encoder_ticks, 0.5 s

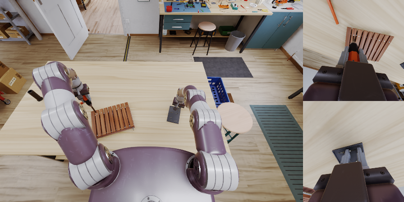R joints 1 90 12 41 0 36 17, 557 -199 779, 0 1 -100, -32 -95 -1, 24. L joints 32 50 19 66 0 44 -12, 486 448 997, -1 -1 -100, 33 -94 0, 31. Torso joints 845. Base. Camera 16 3 1709, 55 1 -83, 2 -100 0
2064,3071,2188,2520,2052,2459,2238,24,2409,2622,2269,2795,2048,2553,1909,31,845,0,0,2048

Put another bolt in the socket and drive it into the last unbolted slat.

2064,3088,2181,2506,2052,2462,2237,24,2409,2621,2269,2795,2047,2554,1910,0,845,0,0,2048
